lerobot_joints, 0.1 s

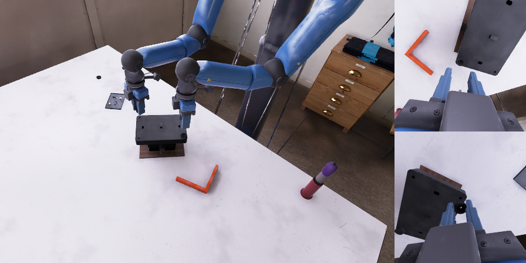R joints 4 14 85 0 -98 0, 520 -250 150, 0 0 -100, -8 -100 0, 24. L joints -34 19 85 0 -104 0, 467 -48 191, 0 0 -100, -57 -82 0, 35. Torso joints 804. Base. Camera 937 348 835, -54 -38 -75, -65 75 9
{"right_j1.pos": 4.3, "right_j2.pos": 13.6, "right_j3.pos": 84.7, "right_j4.pos": -0.2, "right_j5.pos": -98.2, "right_j6.pos": 0.3, "right_grip.pos": 25, "left_j1.pos": -34.3, "left_j2.pos": 18.6, "left_j3.pos": 85.1, "left_j4.pos": 0.0, "left_j5.pos": -103.6, "left_j6.pos": -0.2, "left_grip.pos": 37, "t1.pos": 803.9, "forward.pos": 0.0, "left.pos": 0.0, "turn_left.pos": 0.0}

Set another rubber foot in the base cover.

{"right_j1.pos": 4.3, "right_j2.pos": 13.6, "right_j3.pos": 83.7, "right_j4.pos": -0.2, "right_j5.pos": -97.3, "right_j6.pos": 0.3, "right_grip.pos": 0, "left_j1.pos": -34.3, "left_j2.pos": 18.6, "left_j3.pos": 85.0, "left_j4.pos": 0.0, "left_j5.pos": -103.6, "left_j6.pos": -0.3, "left_grip.pos": 37, "t1.pos": 803.8, "forward.pos": -0.1, "left.pos": 0.1, "turn_left.pos": 0.0}
